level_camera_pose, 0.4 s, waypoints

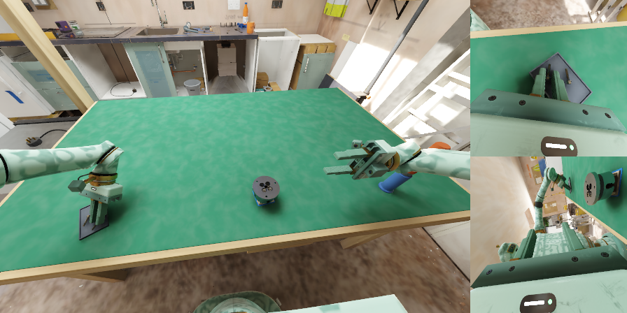R 264 323 265, -99 -1 -12, -1 100 -1, 52. L -439 504 185, -20 70 -68, -96 0 28, 14. Base. Camera 523, 0 74 67, 100 0 0
R566581316401499488499600499052 L390626296480570432404500528014 B500500500

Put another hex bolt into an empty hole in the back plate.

L390626296481570432404500527000
